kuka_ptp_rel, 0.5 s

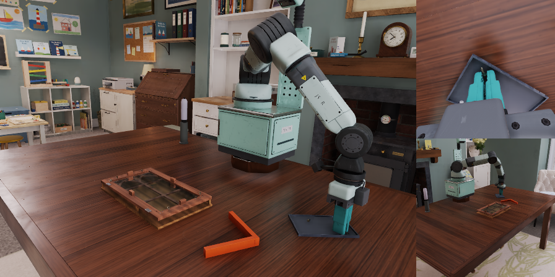R joints -38 72 37 87 -58 42 15, 251 441 15, 0 0 -100, 100 -6 0, 7. Camera 949 649 395, -70 -67 -25, -70 71 3

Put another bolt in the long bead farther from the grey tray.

PTP_REL {A1 0.81, A2 -2.16, A3 1.11, A4 1.06, A5 1.34, A6 1.70, A7 -1.08}
GRIP(0.0)
